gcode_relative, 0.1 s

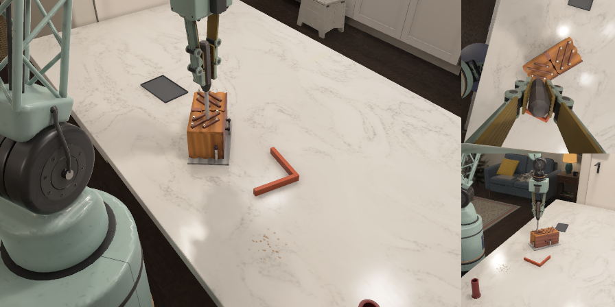R 526 -112 265, 2 1 -100, 89 -46 1, 28. Base. Camera -384 -426 822, 73 20 -65, 26 -97 0

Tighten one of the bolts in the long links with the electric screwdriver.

G91 G1 X11.8 Y-2.2 Z0.7 A0.0 B0.0 C0.0 S0.2
